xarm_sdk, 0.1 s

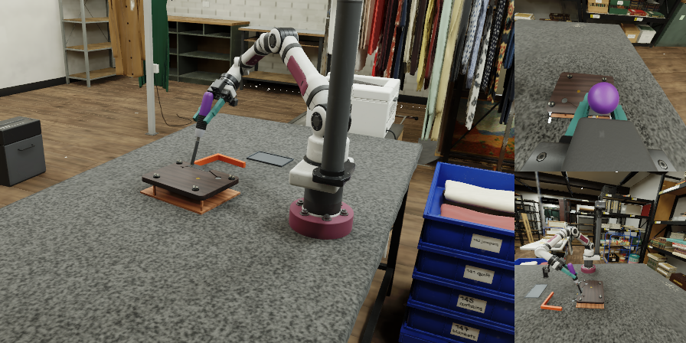R 439 -128 203, 17 79 -59, 98 -19 2, 32. Camera -286 1144 587, 36 -86 -36, -92 -40 4
arm.set_servo_cartesian([439.5, -127.7, 203.0, 178.1, -54.1, 80.4])
arm.set_gripper_position(344)

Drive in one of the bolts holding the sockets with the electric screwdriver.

arm.set_servo_cartesian([440.4, -127.5, 201.0, 178.1, -54.1, 80.4])
arm.set_gripper_position(0)
